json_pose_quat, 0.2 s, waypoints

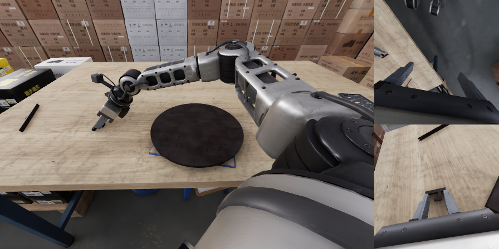R 604 -143 22, 51 49 -71, 69 -72 0, 35. L 492 215 309, 1 0 -100, 0 100 0, 110. Base. Head -46 40. Camera 99 -61 350, 53 -55 -64, -72 -70 0
{"right": {"position": [0.604, -0.143, 0.022], "rotation": [0.142, -0.858, -0.344, -0.355], "gripper": 0.035}, "left": {"position": [0.492, 0.215, 0.309], "rotation": [0.004, -0.002, 1.000, 0.002], "gripper": 0.110}, "base": [0.000, 0.000, 0.000], "head": [-0.800, 0.697]}

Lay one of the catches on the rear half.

{"right": {"position": [0.605, -0.143, 0.016], "rotation": [0.141, -0.858, -0.344, -0.355]}, "left": {"position": [0.491, 0.216, 0.309]}}
